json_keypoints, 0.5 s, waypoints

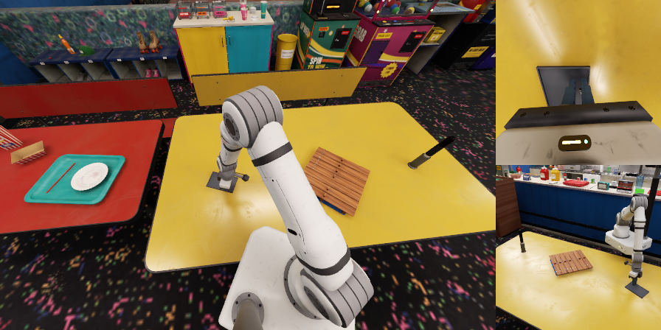R 320 427 18, -2 9 -100, -98 -20 0, 10. Base. Head 22 55. Camera -10 178 785, 53 22 -82, 38 -92 0
{"arm": {"points": [322.1, 415.9, 137.2, 335.0, 429.7, 17.8, 305.5, 423.6, 17.7]}, "base": [0.0, 0.0, 0.000], "head": [0.391, 0.959]}

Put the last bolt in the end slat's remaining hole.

{"arm": {"points": [318.3, 425.0, 137.2, 331.2, 438.9, 17.8, 301.7, 432.8, 17.7]}, "head": [0.390, 0.958]}
